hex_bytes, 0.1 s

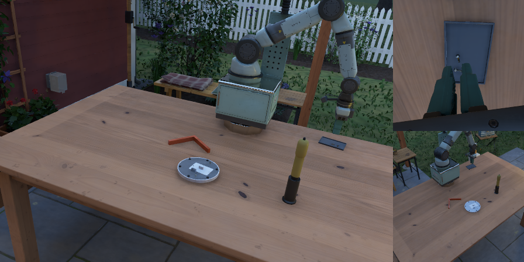R 690 621 1380, -1 100 0, 33 0 94, 12. Camera 696, 4 44 90, 100 -8 0

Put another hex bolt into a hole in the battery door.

8047FB80D8087F4800DFB
